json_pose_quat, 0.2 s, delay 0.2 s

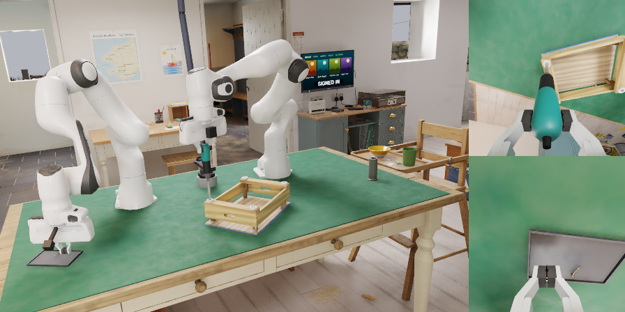R 441 -660 39, 0 -1 -100, -41 -91 1, 2. L 432 -140 302, 1 1 -100, -37 93 1, 35. Camera 1746 -580 650, -89 37 -27, 40 91 -6
{"right": {"position": [0.441, -0.660, 0.039], "rotation": [0.005, 0.978, -0.209, 0.001], "gripper": 0.002}, "left": {"position": [0.432, -0.140, 0.302], "rotation": [0.006, -0.190, 0.982, 0.005], "gripper": 0.035}}

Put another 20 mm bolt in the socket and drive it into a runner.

{"right": {"gripper": 0.000}, "left": {"position": [0.432, -0.139, 0.295], "rotation": [0.004, -0.190, 0.982, 0.001], "gripper": 0.025}}
